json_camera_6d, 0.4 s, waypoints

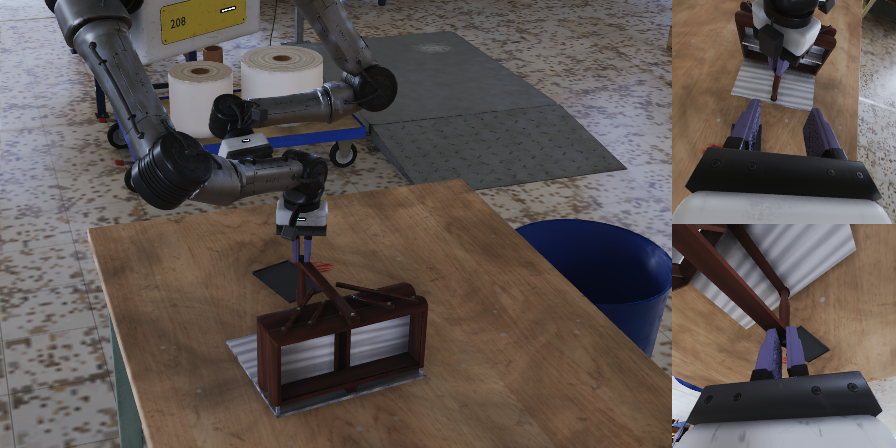R -66 55 2030, -2 89 46, -100 -2 1, 10. L -153 -84 2106, 42 80 -43, -87 22 -45, 54. Base. Camera 1174, 2 -89 -46
{"right": {"position": [-0.066, 0.055, 2.030], "rotation": [-0.019, 0.465, -0.885, -1.000, -0.024, 0.009], "gripper": 0.010}, "left": {"position": [-0.153, -0.084, 2.106], "rotation": [0.266, -0.558, -0.786, -0.868, 0.216, -0.447], "gripper": 0.054}, "base": [0.000, 0.000, 0.000]}

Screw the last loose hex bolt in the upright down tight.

{"right": {"position": [-0.066, 0.054, 2.031], "rotation": [0.801, 0.293, -0.523, -0.599, 0.365, -0.713], "gripper": 0.010}, "left": {"position": [-0.153, -0.084, 2.105], "rotation": [0.267, -0.558, -0.786, -0.868, 0.216, -0.448], "gripper": 0.054}, "base": [0.000, 0.000, 0.000]}
